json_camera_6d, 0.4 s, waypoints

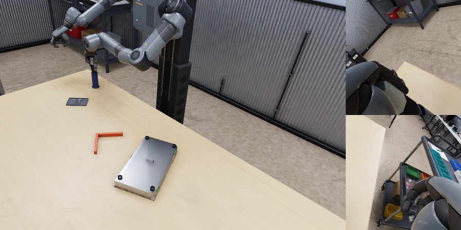R -715 -434 1618, -9 81 57, -90 18 -39, 15, tips 17 25 107, 26 68 109, 6 43 75, -13 41 67. L -492 -302 1576, -8 82 57, 46 54 -71, 54, tips 17 -11 124, 27 -82 125, 6 -82 125, -13 -41 66. Base. Camera 848, 9 -81 -57
{"right": {"position": [-0.715, -0.434, 1.618], "rotation": [0.419, 0.554, -0.719, -0.904, 0.176, -0.390], "gripper": 0.015, "thumb": [0.017, 0.025, 0.107], "index": [0.026, 0.068, 0.109], "middle": [0.006, 0.043, 0.075], "ring": [-0.013, 0.041, 0.067]}, "left": {"position": [-0.492, -0.302, 1.576], "rotation": [0.884, -0.205, 0.420, 0.461, 0.536, -0.708], "gripper": 0.054, "thumb": [0.017, -0.011, 0.124], "index": [0.027, -0.082, 0.125], "middle": [0.006, -0.082, 0.125], "ring": [-0.013, -0.041, 0.066]}, "base": [0.000, 0.000, 0.000]}

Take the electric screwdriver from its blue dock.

{"right": {"position": [-0.715, -0.434, 1.618], "rotation": [0.432, 0.552, -0.713, -0.897, 0.178, -0.405], "gripper": 0.015, "thumb": [0.017, 0.024, 0.107], "index": [0.026, 0.068, 0.109], "middle": [0.006, 0.043, 0.075], "ring": [-0.013, 0.040, 0.066]}, "left": {"position": [-0.492, -0.299, 1.578], "rotation": [0.884, -0.204, 0.421, 0.461, 0.535, -0.708], "gripper": 0.054, "thumb": [0.017, -0.011, 0.124], "index": [0.027, -0.082, 0.125], "middle": [0.006, -0.082, 0.125], "ring": [-0.013, -0.041, 0.066]}, "base": [0.000, 0.000, 0.001]}
